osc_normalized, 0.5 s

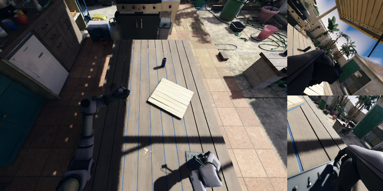R 204 -391 774, 0 0 -100, 50 -86 0, 6, tips 15 31 109, 22 61 110, 5 44 74, -11 40 66, -27 38 59. L 515 73 1064, -35 -93 11, -94 34 -8, 0, tips 36 -61 104, 21 -36 70, 5 -35 69, -11 -31 64, -26 -32 58. Base. Head 0 60. Camera 227 0 1566, 50 0 -87, 0 -100 0

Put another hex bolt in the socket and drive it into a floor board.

[-0.005, -0.040, -0.033, 0.000, 0.000, -0.015, 0.88, 0.000, 0.000, 0.000, 0.000, 0.000, 0.000, 0.000, 0.000, 0.000, 0.000, 0.000, 0.000, 0.000, 0.000, 0.000, 0.000, 0.000, 0.000, 0.000, 0.000, 0.000, 1.00, 0.000, 0.000, 0.000, 0.000, 0.000, 0.000, 0.000, 0.000, 0.000, 0.000, 0.000, 0.000, 0.000, 0.000, 0.000, 0.000, 0.000, 0.000, 0.000, 0.000]
